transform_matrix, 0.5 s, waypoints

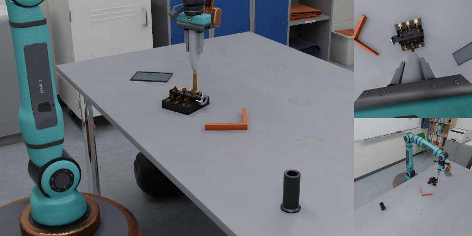R 518 -268 191, 0 1 -100, 16 99 1, 37. Base. Camera -1161 -1178 764, 79 47 -40, 49 -87 -3
matrix: -0.988 0.157 0.004 0.518 0.157 0.988 0.009 -0.268 -0.002 0.010 -1.000 0.191; gripper: 0.037
base: 0.000 0.000 0.000

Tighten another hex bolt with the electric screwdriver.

matrix: -0.988 0.156 0.002 0.518 0.156 0.988 0.010 -0.268 -0.001 0.010 -1.000 0.187; gripper: 0.000
